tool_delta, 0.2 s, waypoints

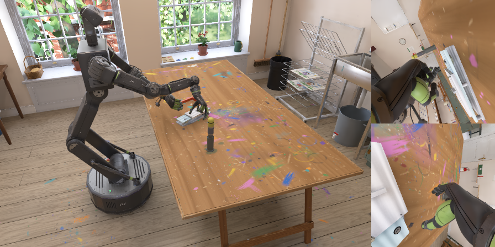R 49 894 1459, -39 83 -41, 88 20 -43, 86, tips 15 -4 124, 24 97 125, 7 98 125, -10 40 66, -21 39 59. L -41 884 1561, 95 32 2, -1 -4 100, 3, tips 18 -34 106, 18 -60 108, 6 -44 74, -10 -40 66, -21 -39 59. Base. Camera 980, -2 55 84, 100 3 0

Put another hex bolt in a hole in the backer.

R501500500500500500501t500500500i500500500m500500500r500500500l500500499 L486506477t500500500i500500500m500500499r500500499l500500499 B500499500
